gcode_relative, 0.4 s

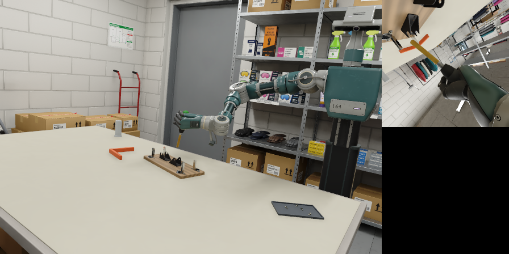R 434 -637 220, -20 -95 24, 94 -26 -24, 0, tips 35 64 102, 20 38 67, 6 37 67, -10 33 63, -22 31 60. Base. Camera 1482 225 420, -79 -58 -18, -60 79 9

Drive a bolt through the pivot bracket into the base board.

G91 G1 X11.7 Y84.4 Z-6.0 A4.5 B-0.6 C6.7 S0.4
